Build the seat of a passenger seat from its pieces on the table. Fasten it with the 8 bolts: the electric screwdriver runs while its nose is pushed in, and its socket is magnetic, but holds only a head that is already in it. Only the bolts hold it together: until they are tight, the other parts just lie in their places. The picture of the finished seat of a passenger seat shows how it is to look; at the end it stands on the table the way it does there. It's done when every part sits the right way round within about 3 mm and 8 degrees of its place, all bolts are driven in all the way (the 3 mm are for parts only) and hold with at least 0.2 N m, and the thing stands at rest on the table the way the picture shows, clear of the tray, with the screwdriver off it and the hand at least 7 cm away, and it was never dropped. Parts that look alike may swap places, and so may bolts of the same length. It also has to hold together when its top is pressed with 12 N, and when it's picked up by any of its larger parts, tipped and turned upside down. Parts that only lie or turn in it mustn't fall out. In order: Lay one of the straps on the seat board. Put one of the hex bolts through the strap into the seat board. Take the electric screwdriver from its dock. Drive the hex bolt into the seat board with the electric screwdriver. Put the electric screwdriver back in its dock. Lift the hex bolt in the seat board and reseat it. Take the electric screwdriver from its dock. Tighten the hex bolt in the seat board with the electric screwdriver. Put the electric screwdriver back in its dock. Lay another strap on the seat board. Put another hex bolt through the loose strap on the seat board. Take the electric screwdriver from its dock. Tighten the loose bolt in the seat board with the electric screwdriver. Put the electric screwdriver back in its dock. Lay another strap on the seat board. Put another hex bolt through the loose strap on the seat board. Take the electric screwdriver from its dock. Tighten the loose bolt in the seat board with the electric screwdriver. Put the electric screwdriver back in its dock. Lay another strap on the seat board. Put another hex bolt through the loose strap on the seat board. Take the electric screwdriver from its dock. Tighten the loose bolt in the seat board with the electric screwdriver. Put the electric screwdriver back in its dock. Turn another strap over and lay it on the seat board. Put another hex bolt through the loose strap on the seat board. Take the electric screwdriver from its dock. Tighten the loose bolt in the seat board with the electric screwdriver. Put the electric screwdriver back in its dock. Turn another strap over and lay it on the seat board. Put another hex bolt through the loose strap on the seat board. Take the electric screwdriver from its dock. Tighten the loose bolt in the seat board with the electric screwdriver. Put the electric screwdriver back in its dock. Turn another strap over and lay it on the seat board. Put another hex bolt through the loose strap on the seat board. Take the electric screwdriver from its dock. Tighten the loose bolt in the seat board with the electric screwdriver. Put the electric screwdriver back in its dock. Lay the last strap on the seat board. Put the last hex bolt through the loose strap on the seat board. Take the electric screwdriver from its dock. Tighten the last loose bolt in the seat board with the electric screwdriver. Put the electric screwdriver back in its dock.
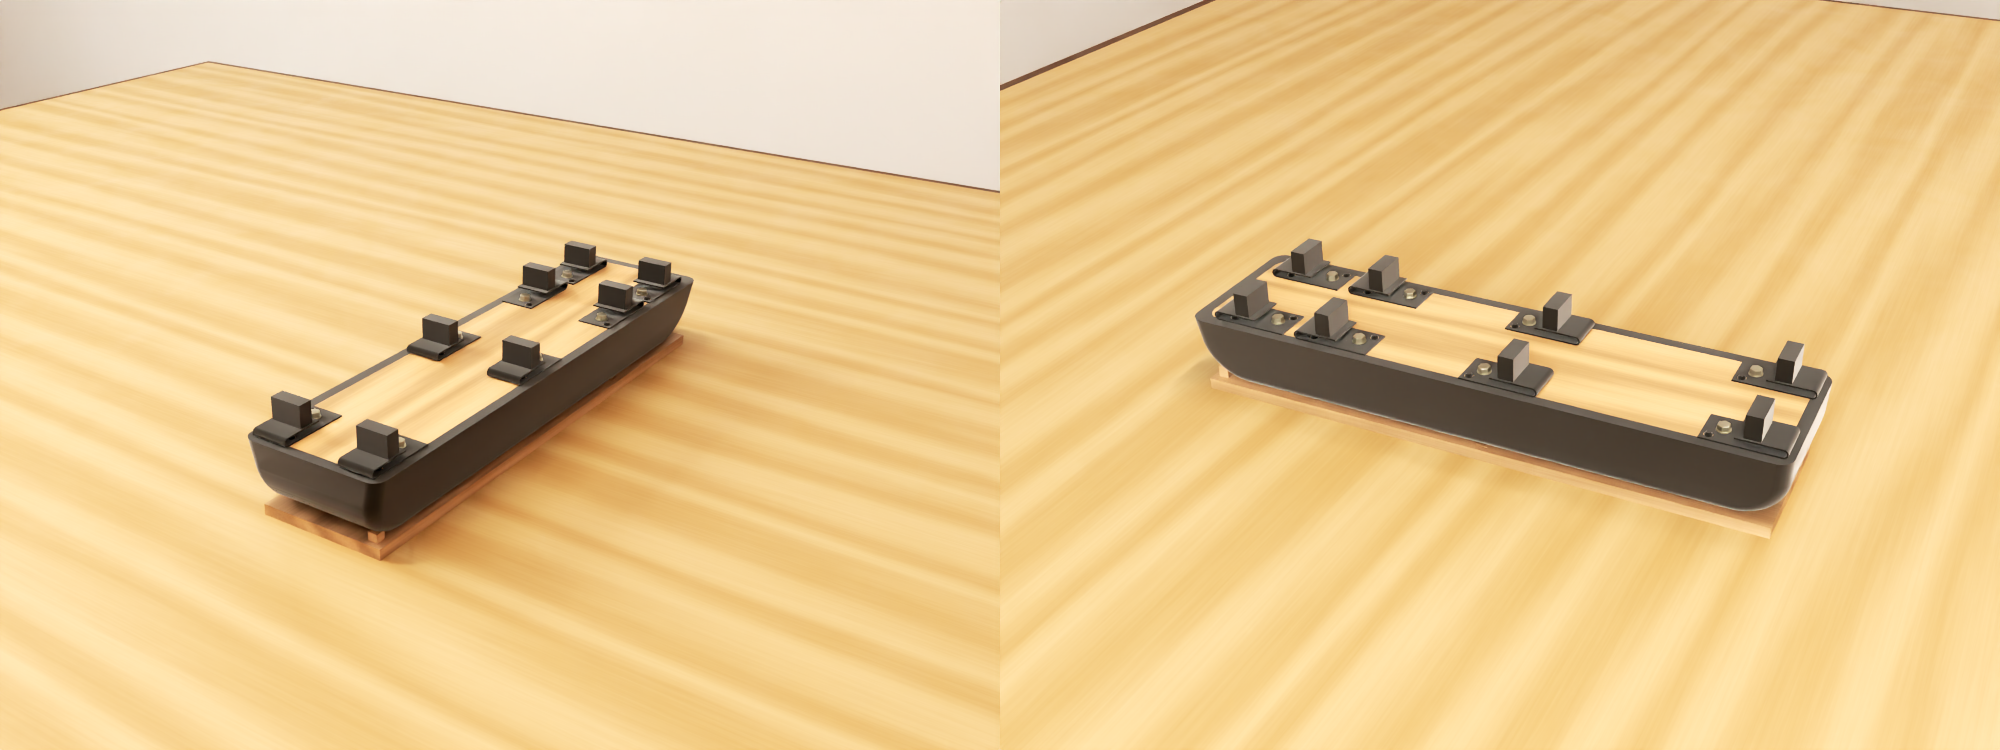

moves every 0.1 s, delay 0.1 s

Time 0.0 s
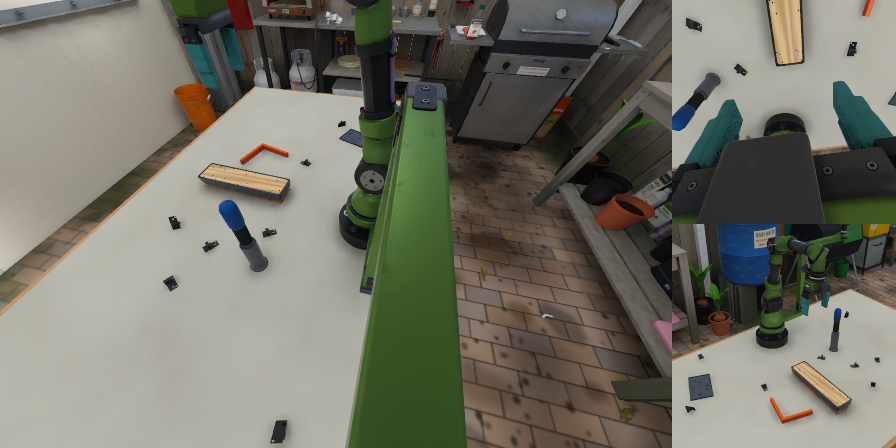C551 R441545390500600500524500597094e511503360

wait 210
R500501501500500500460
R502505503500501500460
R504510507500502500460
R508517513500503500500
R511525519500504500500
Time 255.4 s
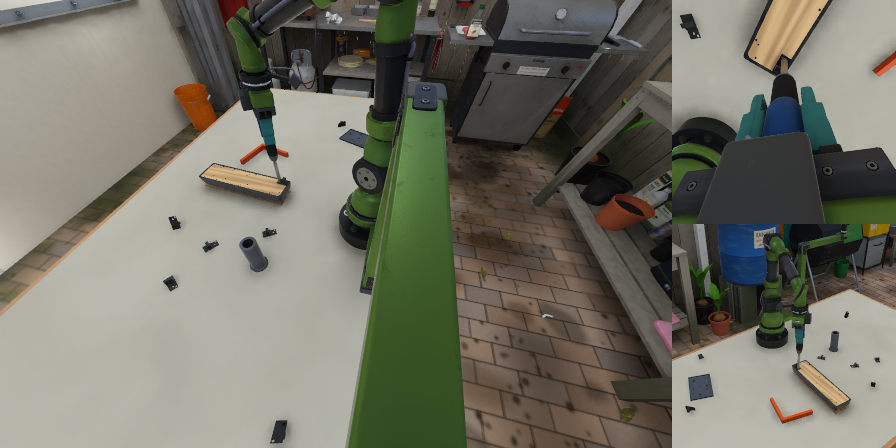C551 R454584393495600499461499592035e520501356

R500502501
R500503501
hold
hold
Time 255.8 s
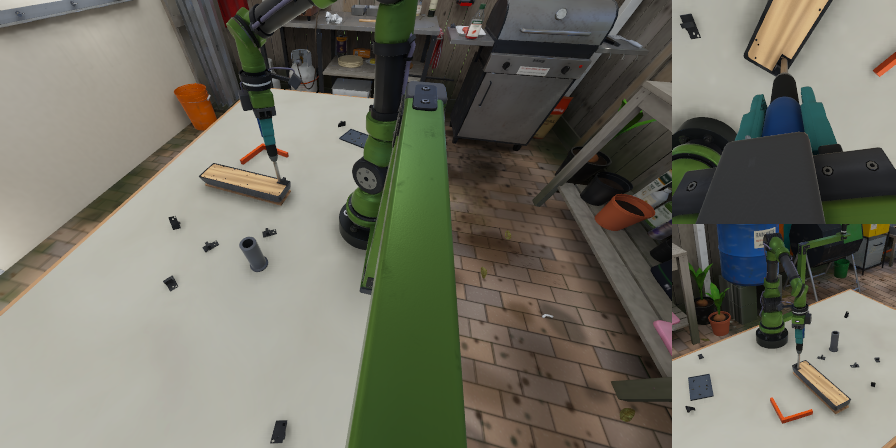C551 R454584393495600499461499592035e520501357

hold
hold
R500503500
hold
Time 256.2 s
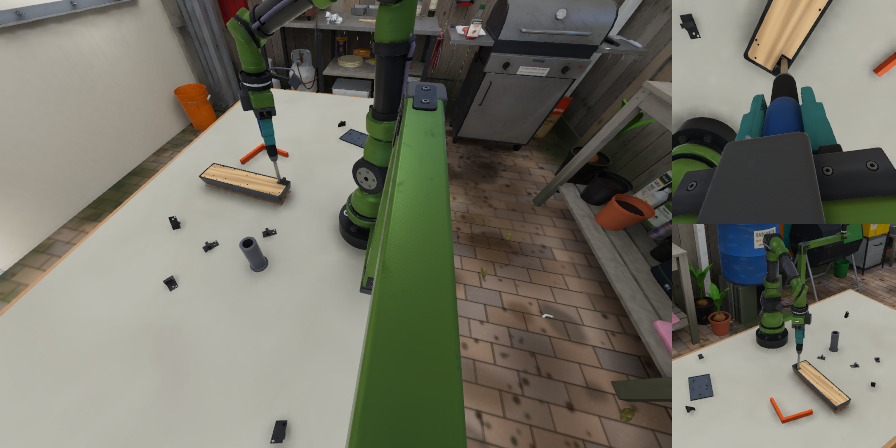C551 R454584393495600499461499592035e520501357

R499503500
hold
R500503500
hold
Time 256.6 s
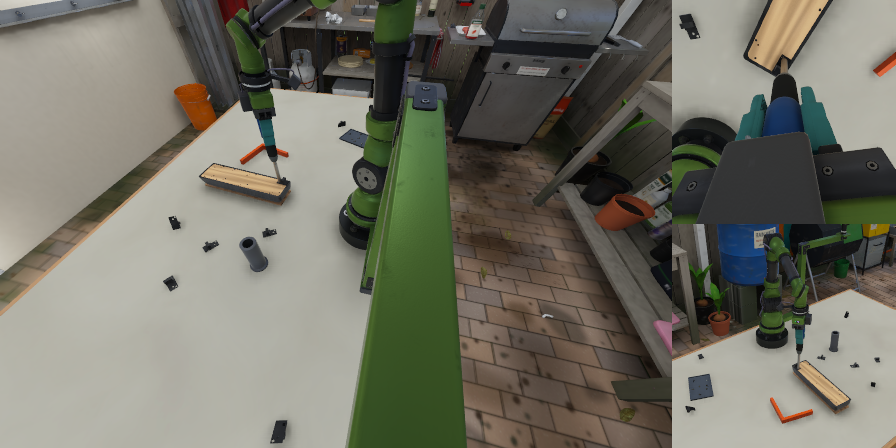C551 R454584393496600499461499592035e520501357

R500503500
hold
R500503501
hold
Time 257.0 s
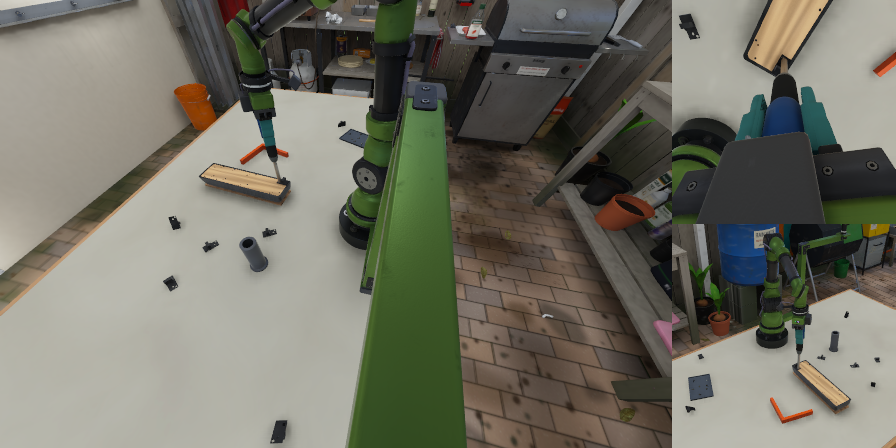C551 R454584393495600499461499592035e520501357

R500503500
R500503500
hold
hold
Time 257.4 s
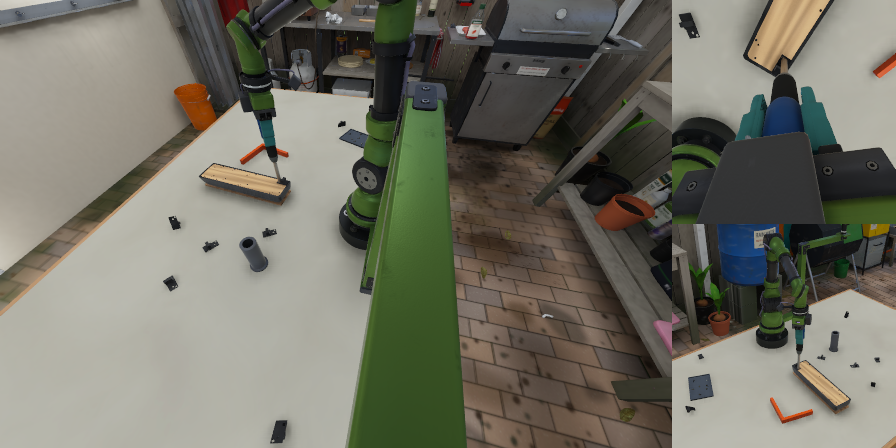C551 R454584393495600499461499592035e520501357

hold
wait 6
R501501500
R501499500
R501498497502501500500
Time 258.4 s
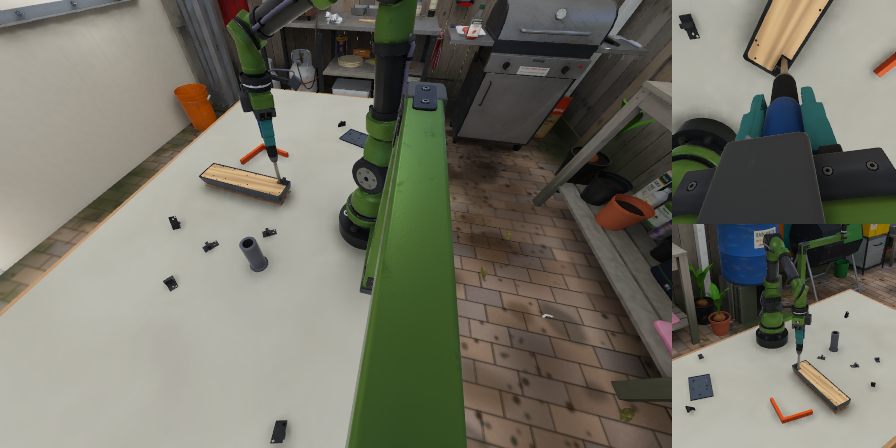C551 R454584393495600499461499592035e520501356

R500499493505501500500
R499500489507500500500
R499501487508500500500
R499501486509500500500
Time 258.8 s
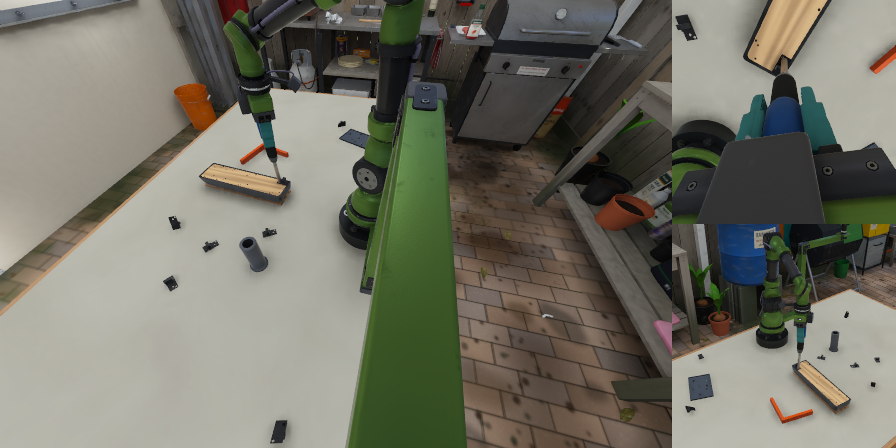C551 R454584391495600506462492592035e523501354

R499501486509500500500
R499501487509500500500
R499501487509499500500
R499502487509499500500
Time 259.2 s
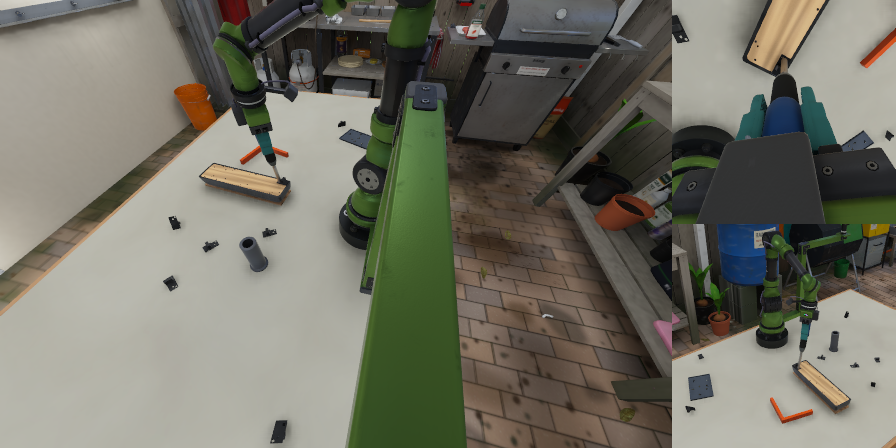C551 R454584385496598521462479590035e526501351

R499503487509500500500
R499503488508500500500
R500503489508500500500
R500501492505500500500
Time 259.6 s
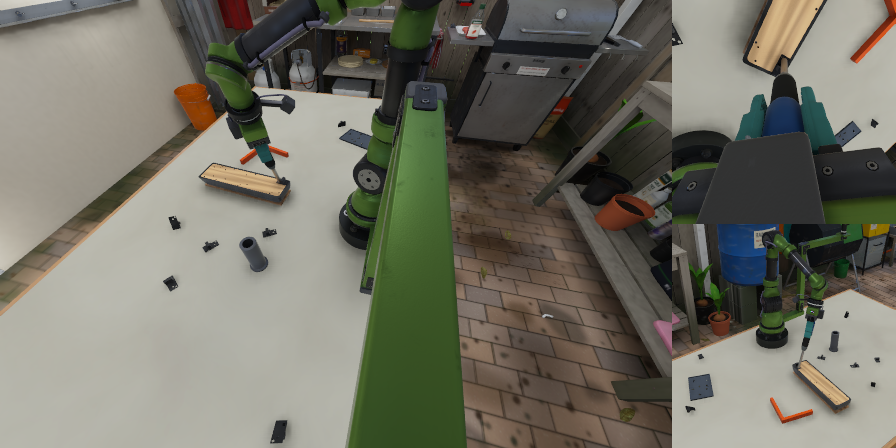C551 R453586379497594535462466586035e526502350

R500499496502500500500
R500497498
R499495498
R499491495
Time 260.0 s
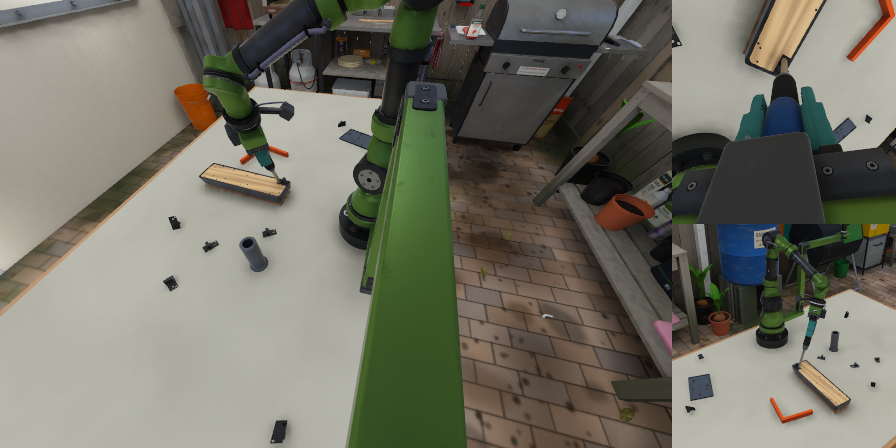C551 R453586377497592539462462584035e526502350

R499486492
R497483487499500500500
R495485482497500500500
R492485475495500500500
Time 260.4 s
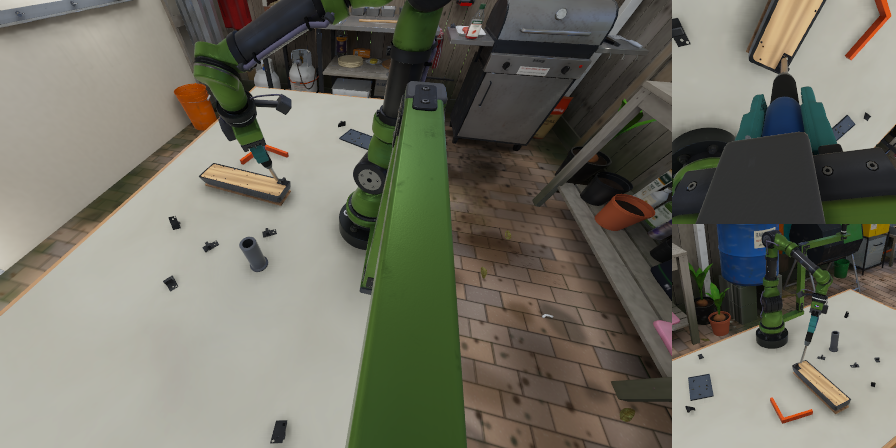C551 R453581373497592539462463585035e528502349

R490484468493500500500
R489483464492500501500
R490483462491500501500
R492485463491500500500
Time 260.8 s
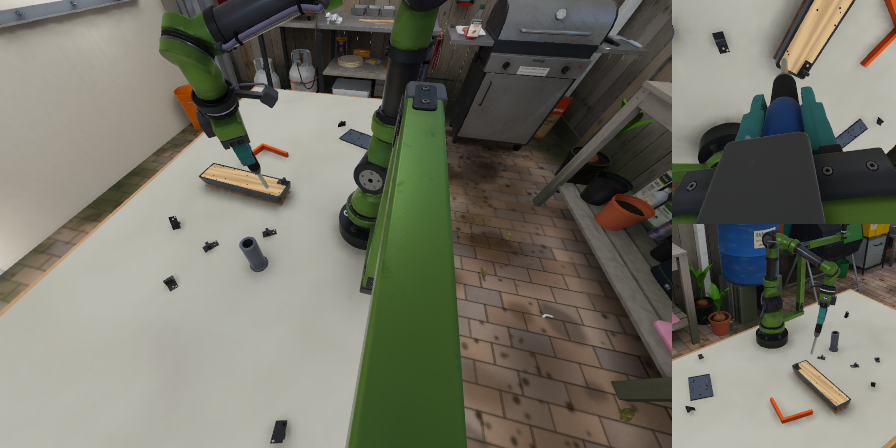C551 R448574360496596529462471588035e526502350

R494487464491500500500
R496489465492500500500
R499490467492500501500
R503491467492500501500
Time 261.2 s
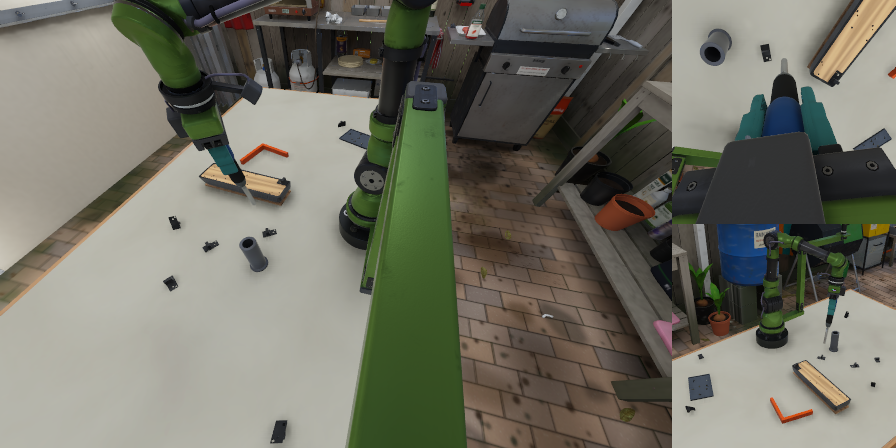C551 R446568343496599515462484591035e523501351

R506493467492500500500
R506494468492500500500
R506496471493500500500
R504503478495500500500
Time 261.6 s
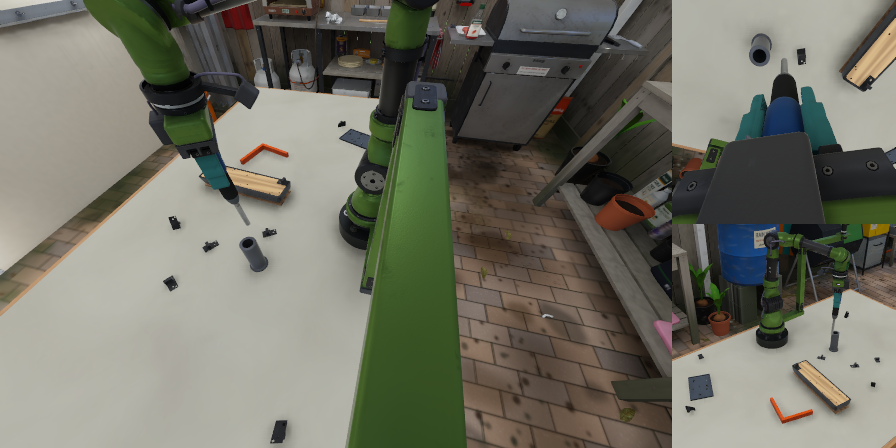C551 R447565330495600504462494592035e524501350

R502513486496500500500
R500522494
R499528499
R499531501
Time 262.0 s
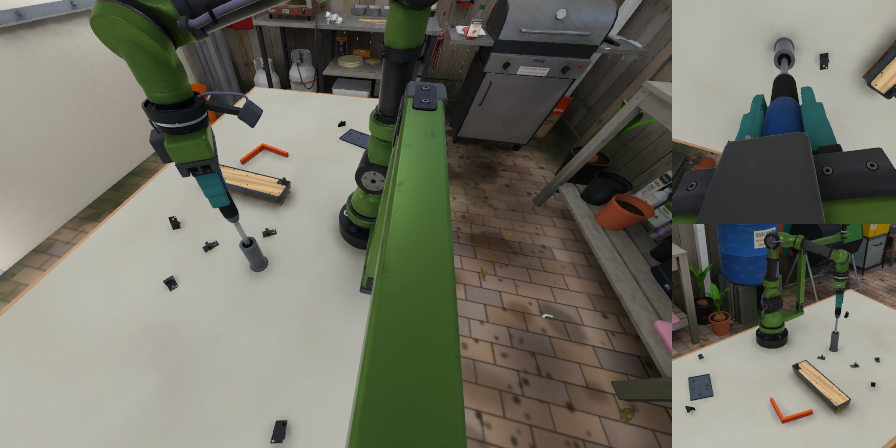C551 R448571323495600498462500593035e523501350

R500532501
R500529501
R500525501
R500519501
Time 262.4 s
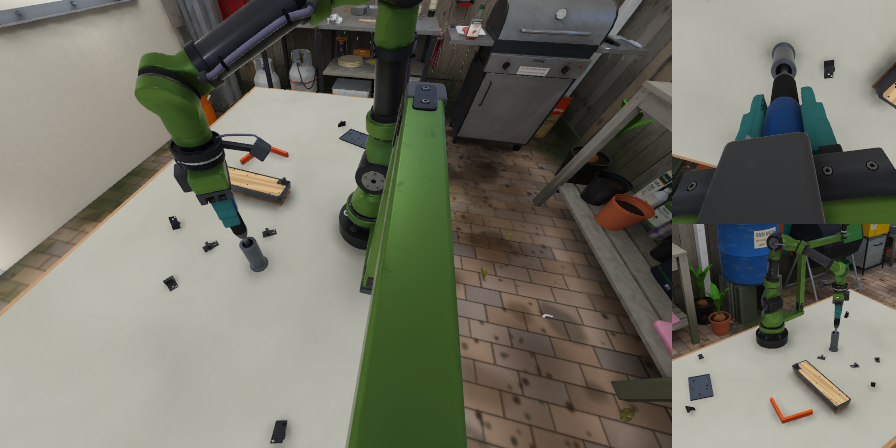C551 R448585324495600499462500593035e519502352

R500513500
R500509499
R500508499
R500505499
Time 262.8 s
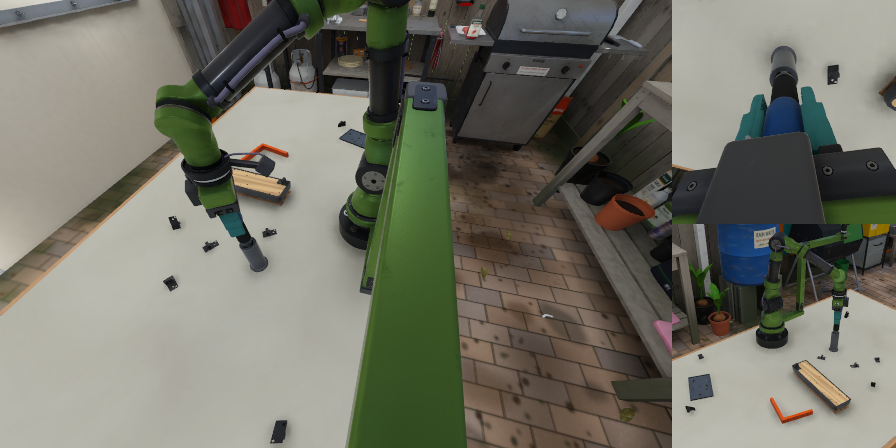C551 R448592324495600498462500593035e516502353

hold
hold
hold
hold
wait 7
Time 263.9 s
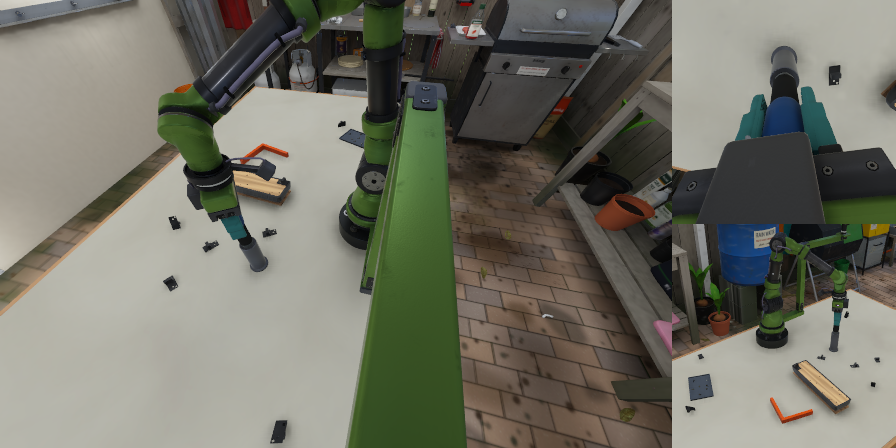C551 R448593323496600499462500593035e514502353

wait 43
R499501500500500501530
hold
hold
R500500500
hold
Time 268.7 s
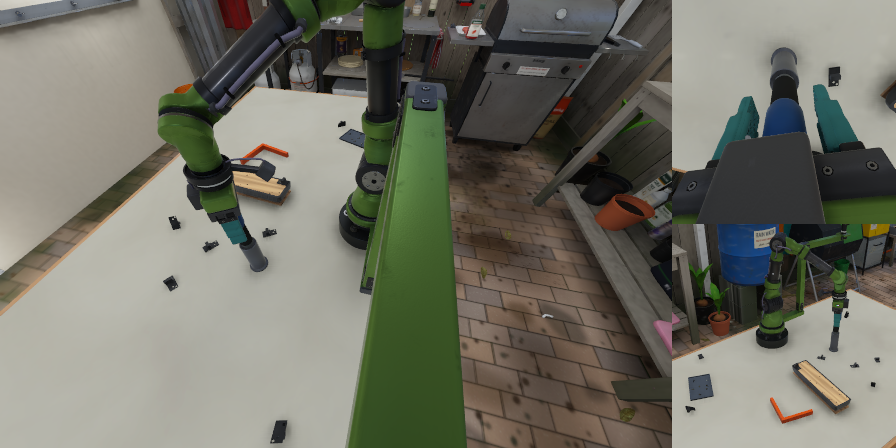C551 R448593323495600499462499592064e514502353

hold
R501500500
R504498501
R507494503
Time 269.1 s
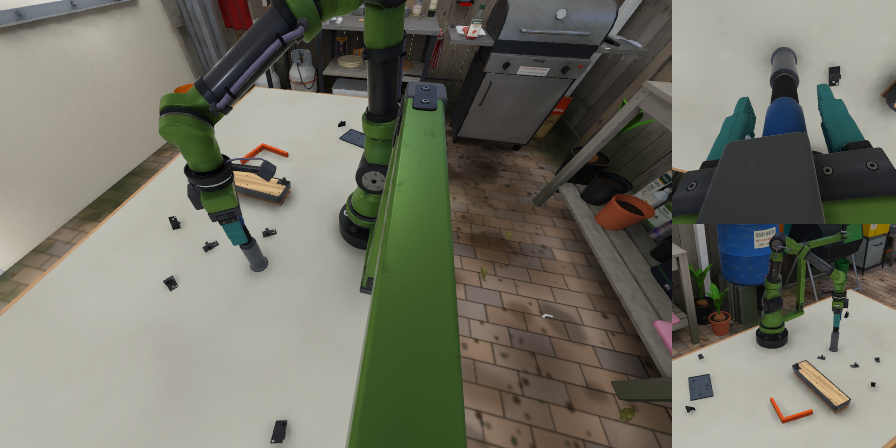C551 R448593323495600499462499593065e515502353

R511490506500499500500
R515488508499497500500
R515486510499493499500
R513485512499487499500
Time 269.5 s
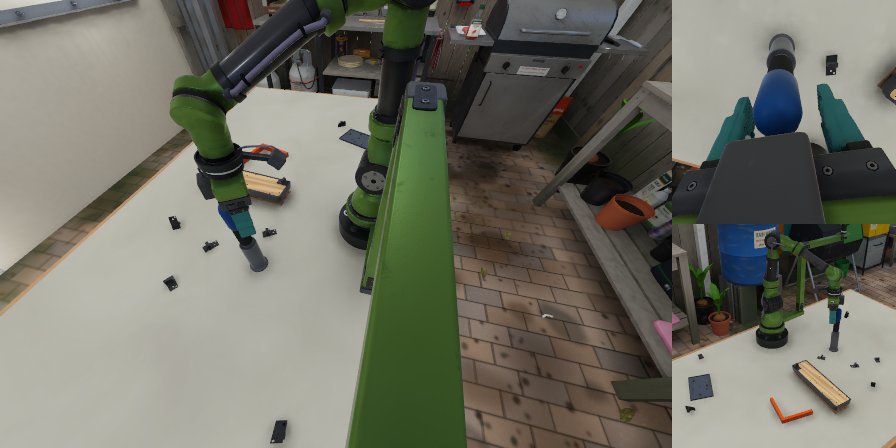C551 R454589326495600498459500591065e523501351

R508486514499480499500
R503487515498474499500
R499491513498470499500
R498496512497468499470
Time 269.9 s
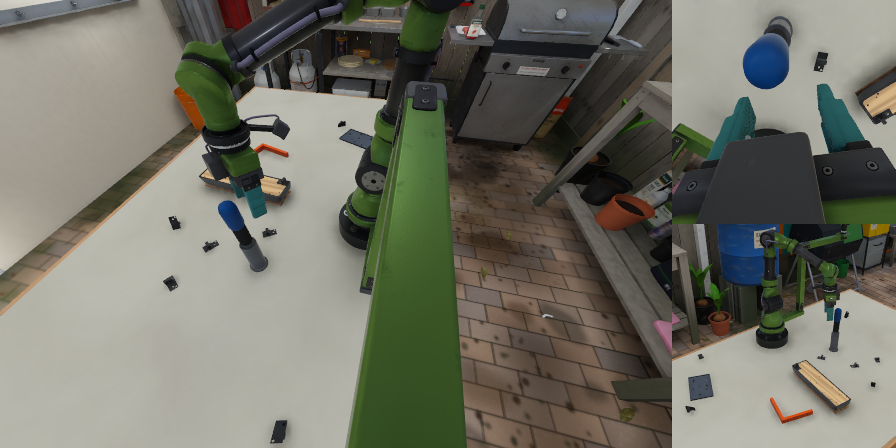C551 R456583332497600494432503573065e531502349

R497504513497468500500
R496511513497468501500
R496520513496468501500
R496528513496468501500
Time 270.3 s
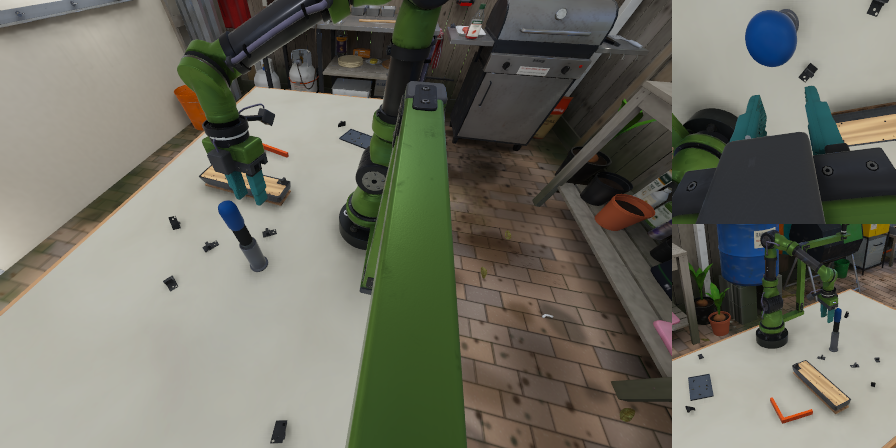C551 R455585338501599489406505533035e528502351

R497536513495469502500
R497540513495470502500
R497539512496473502500
R498535510497477503500
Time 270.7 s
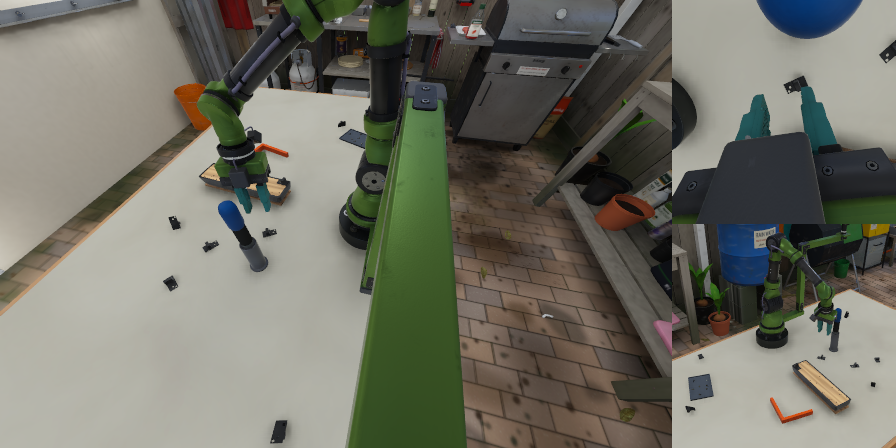C551 R453604344507598483402504483035e513502356

R498528507497483503500
R498522505498488502500
R498516502499493501500
R499511500
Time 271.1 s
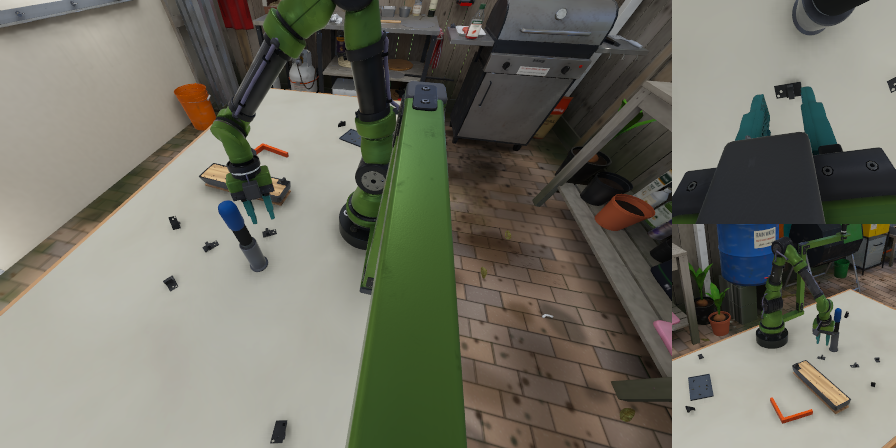C551 R453613346507598481407500464035e506504358

R500506500
R500502500500500500500
hold
R500499500
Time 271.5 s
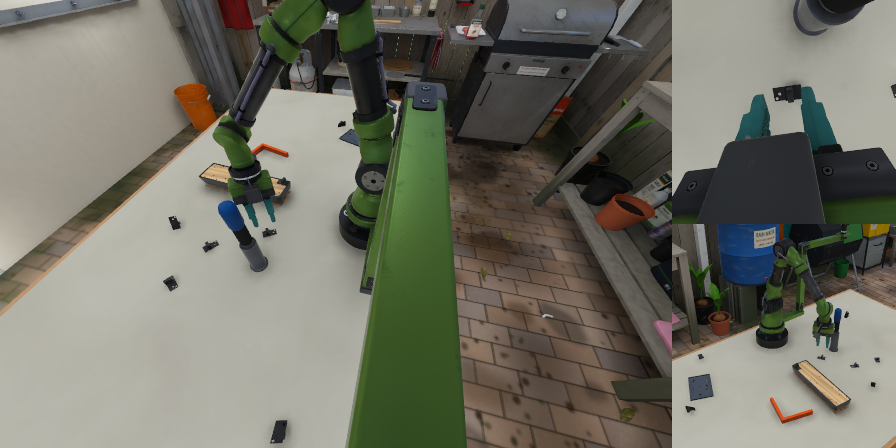C551 R452615346508598481407500463035e503504359

hold
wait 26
R500501500500500500481
R499504501499500500500
R498509502498501499500e490503508
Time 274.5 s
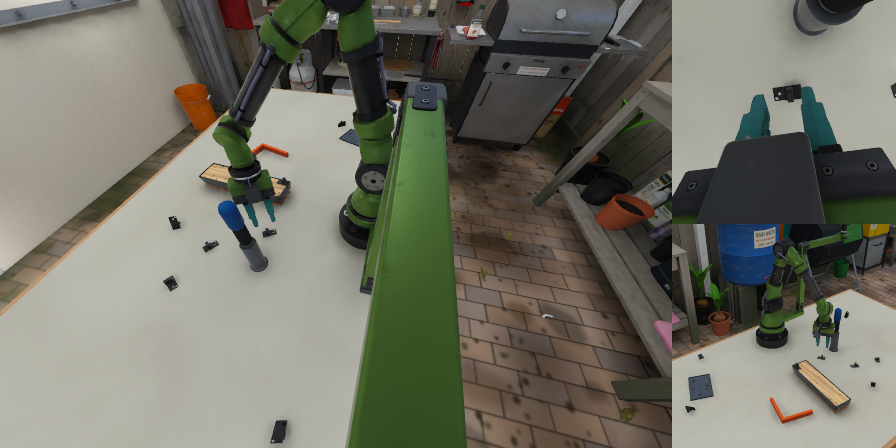C551 R452616346507598481407500463035e503504359

R497515503498502499500
R497519503497502499500
R498519503497502499500
R499516502
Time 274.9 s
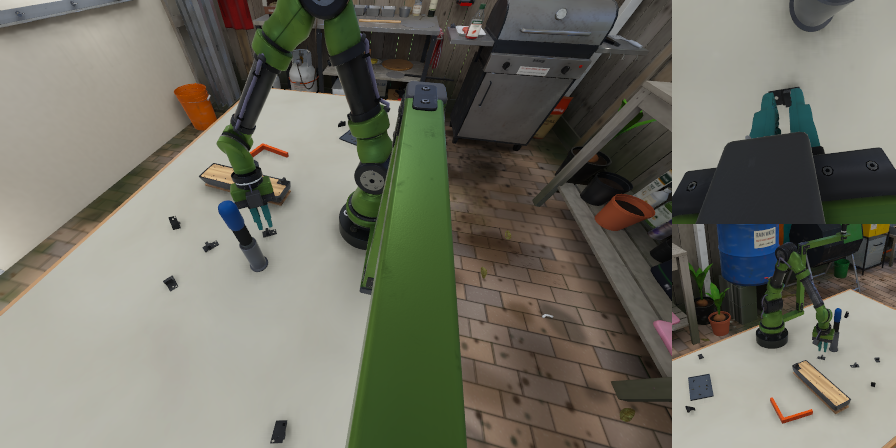C551 R451622347509597477406500465016e497507363

R500514500
R501512499500500500500
R501510498
R500508498
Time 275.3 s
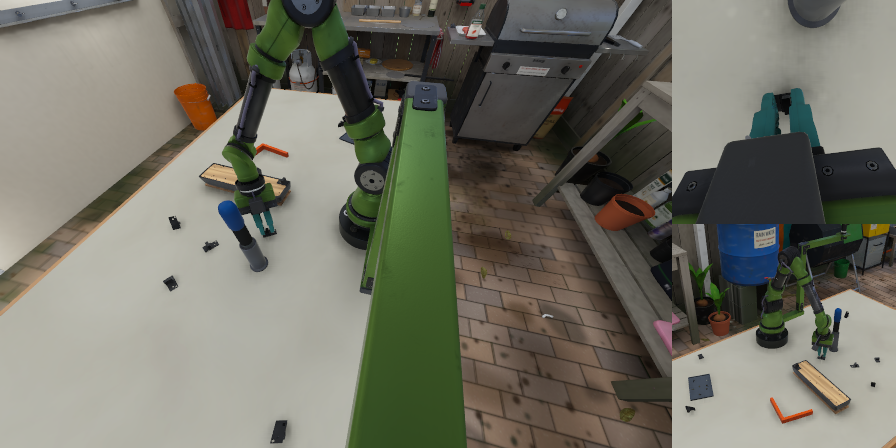C551 R451628347509597476406500466016e492509366

R500504499
hold
hold
hold
hold
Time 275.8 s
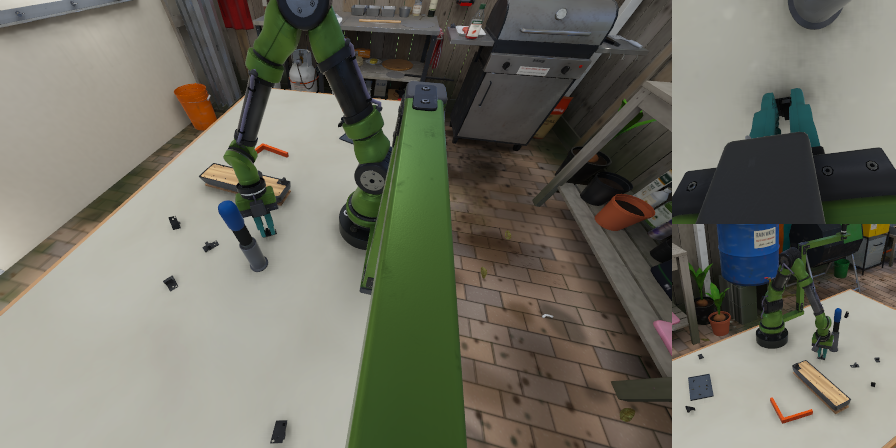C551 R451630347509597476406500466016e490510366

hold
hold
hold
R500500500500500500485
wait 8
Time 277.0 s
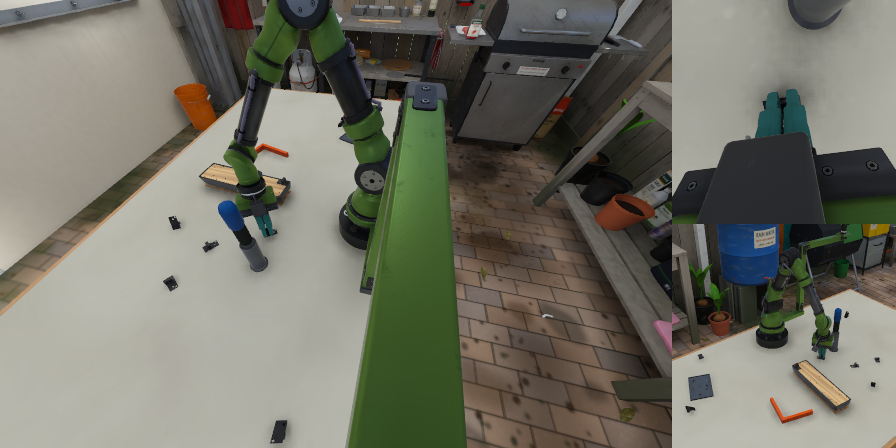C551 R451630347509597476406500466007e490510366

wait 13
R500496499
R499491500
R495486503500501500500
R491484507500503500500
R487485512500504500500
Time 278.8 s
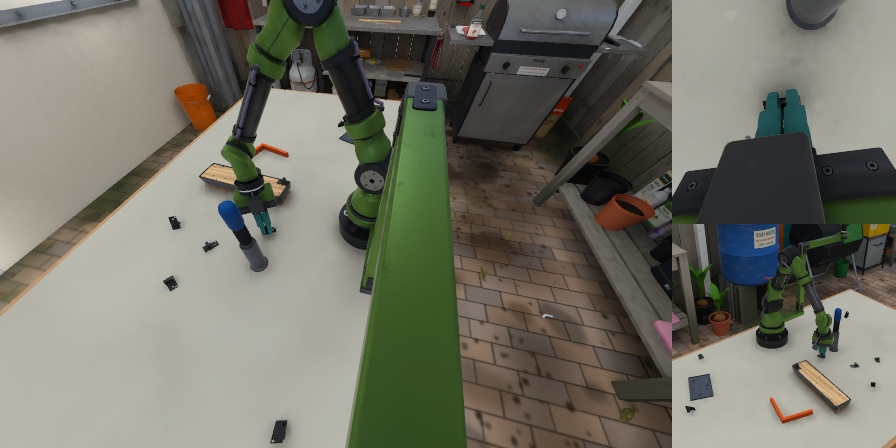C551 R451626347508597476406500466007e492509365

R482487516500505500500
R476489521501508500500
R470490525501510500500
R465489530501511500500
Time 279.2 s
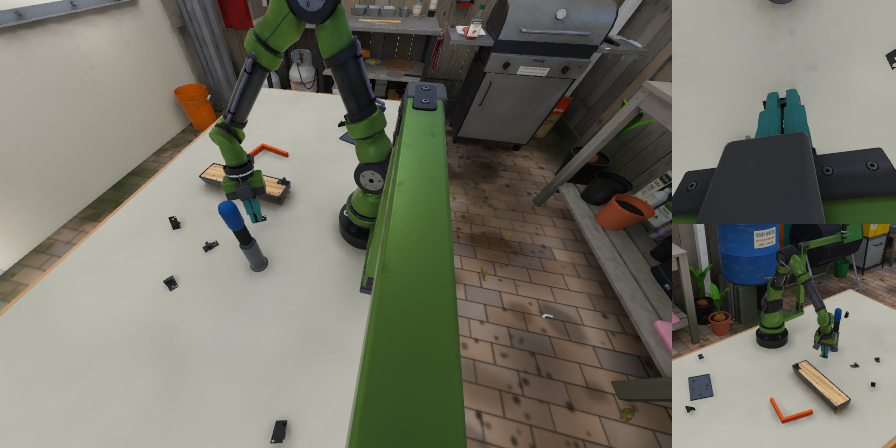C551 R441620356506597476403500477007e492509367

R463489534501513500500
R462490535501513501500
R461491535501513501500
R460492534501513501500
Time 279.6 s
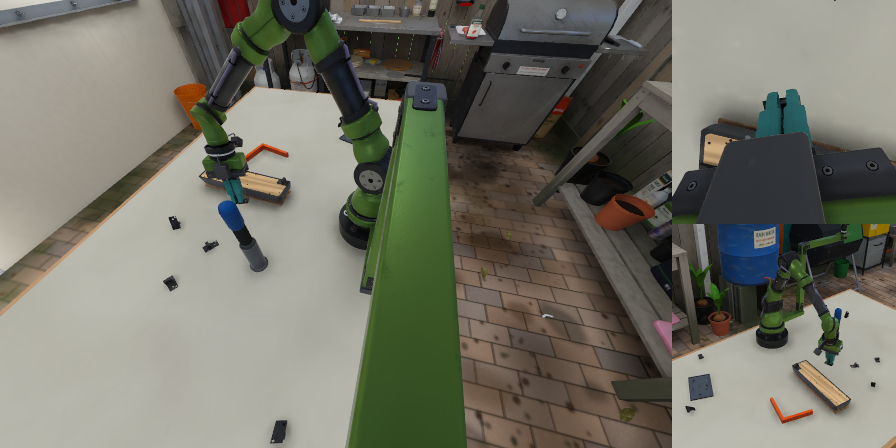C551 R425615370501597476400500495007e485514373

R460493533500513501500
R461495534500513501500
R461497535500513501500
R463499534500513501500
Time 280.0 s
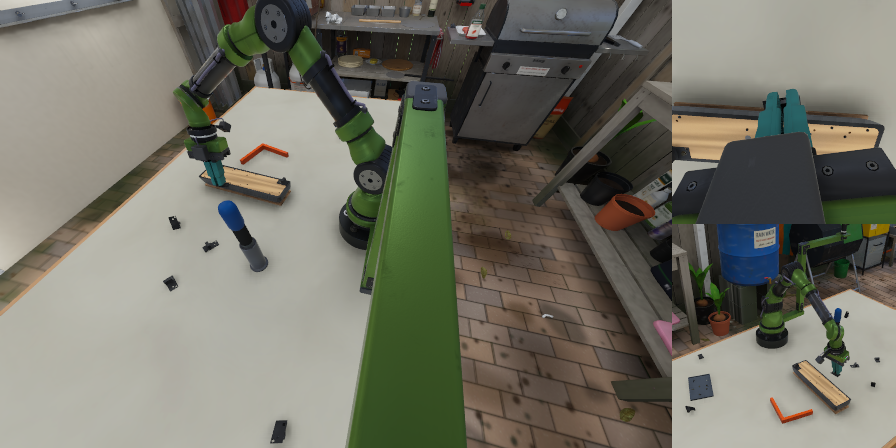C551 R410612384497597477401500513007e478521377

R465500531500512501500
R471501525500509501500
R478502519500507501500
R487503511
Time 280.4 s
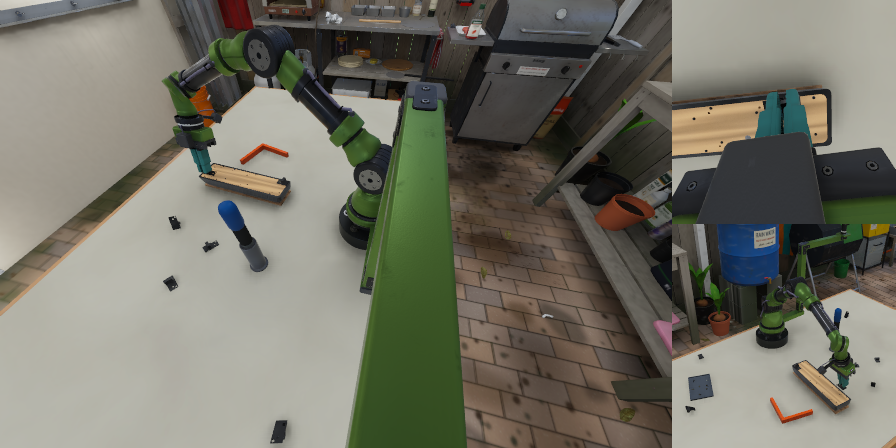C551 R395612398492597477405499530007e467535384

R494504505500502501500
R498503501
hold
hold
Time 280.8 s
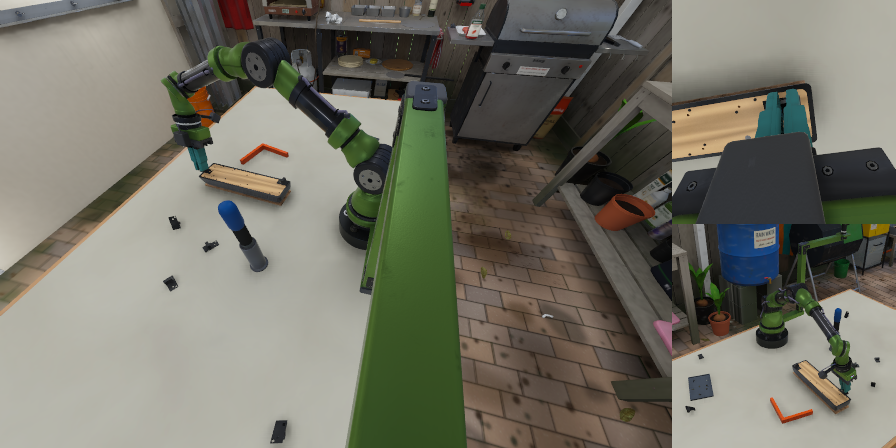C551 R392614400490597477406498533007e466536384

R500500500
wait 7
R500502500
R499505500
R498508500
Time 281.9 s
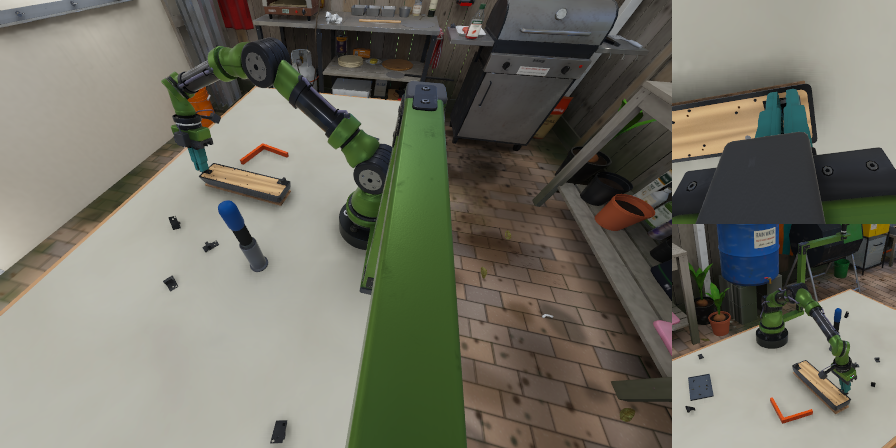C551 R392614400490597478406498533007e466536384

R498509499500501500500
R498508499
R499506500
R500504501
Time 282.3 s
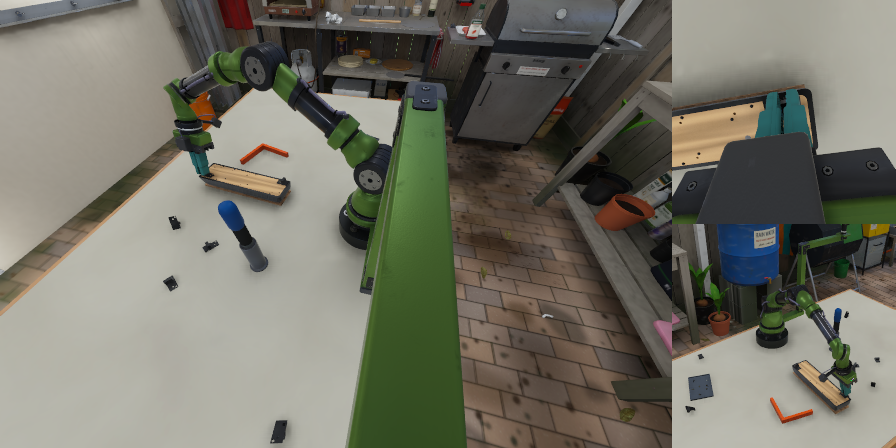C551 R391618400490597477406498534007e465538385

R500503500
R500502500
hold
hold
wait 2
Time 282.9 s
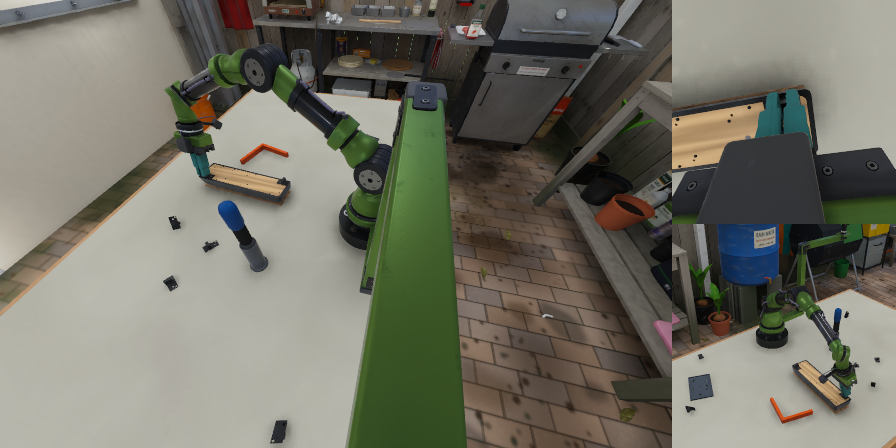C551 R391619400490597478406499534007e465539385

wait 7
R500501500500500500504
R499500499
R499500499500500500514
R499500499500500500509
hold
hold
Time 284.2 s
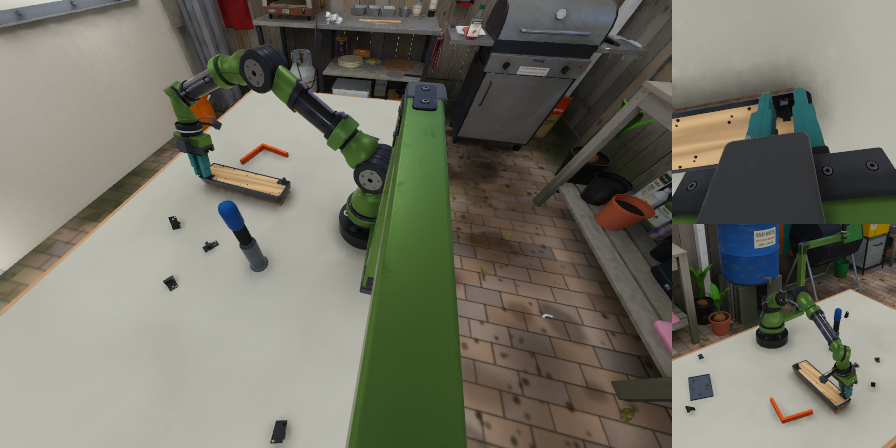C551 R391619400491597478406499534021e464539385

hold
R500500501500500500506
R501497501
R501494502
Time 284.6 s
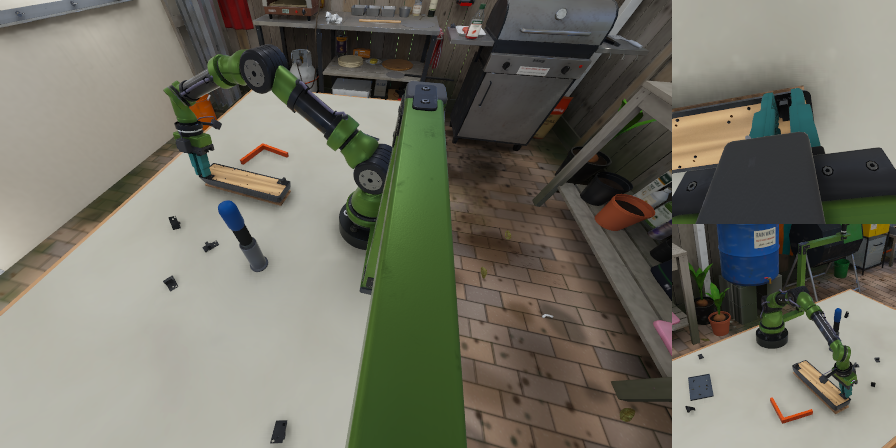C551 R391619400491597478406499534016e464539385

R504492504
R509491507500502500500
R515492509500503499500
R518494511501504499500
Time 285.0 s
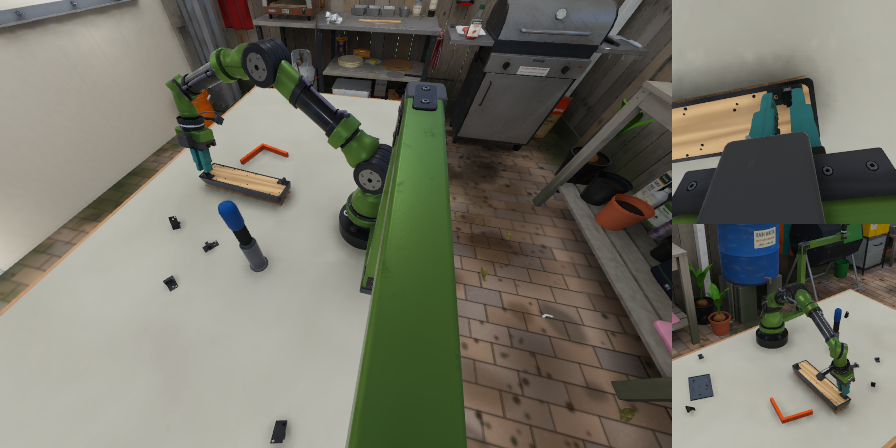C551 R394615402490597478407499536017e466536385

R522495513501505498500
R527495514501506498500
R532496516501507498504
R539497521501508497500
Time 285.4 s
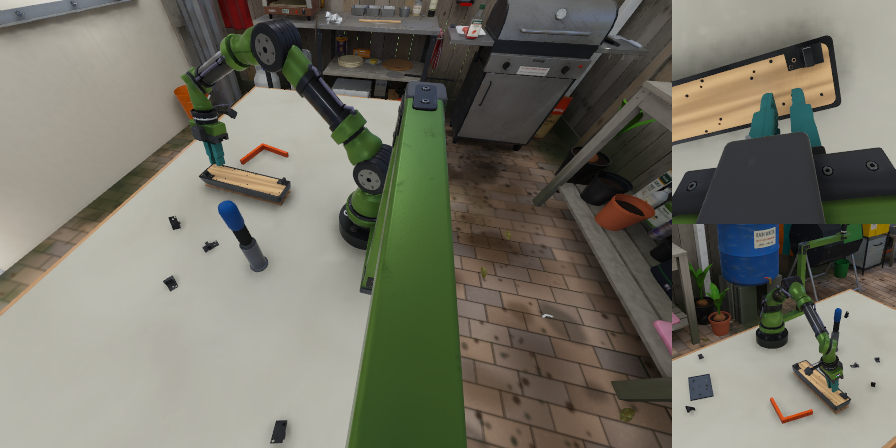C551 R405613408491598480410500543017e472530386

R543497524501509497500
R545498524501510497497e520483498
R545498523501510497500
R546498524502510496500
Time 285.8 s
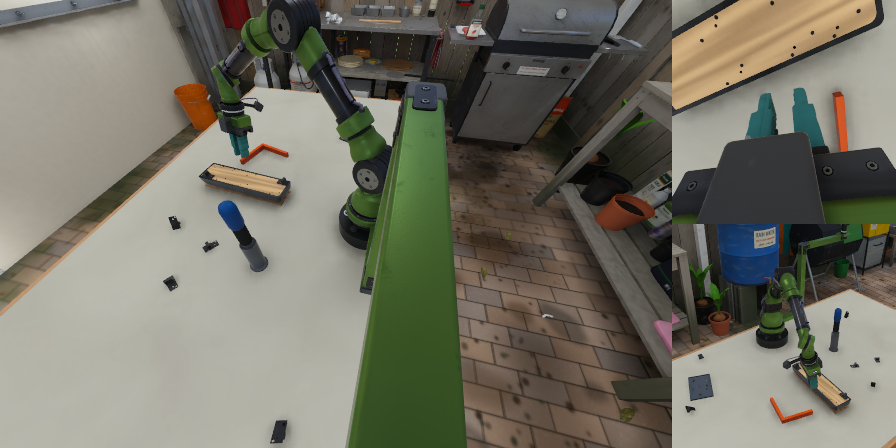C551 R423612418492598483417503556021e482521386

R546499525502510496500
R545500526502510497500
R544500526502510497500
R546500526502510497500
